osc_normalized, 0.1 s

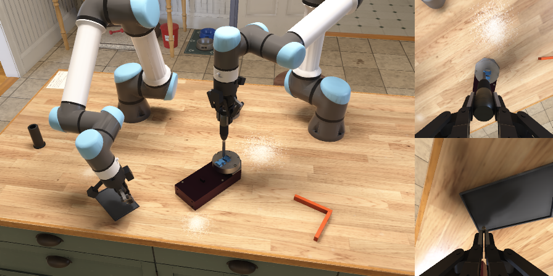R 590 -265 50, -15 24 -96, -84 -54 0, 2. L 376 24 262, 0 0 -100, 50 87 0, 30. Camera 1408 142 1025, -76 -13 -64, -16 99 -1

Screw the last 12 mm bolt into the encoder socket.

[-0.016, 0.011, 0.025, 0.000, 0.014, -0.039, 1.00, 0.000, 0.000, -0.011, 0.000, 0.000, 0.000, 1.00]
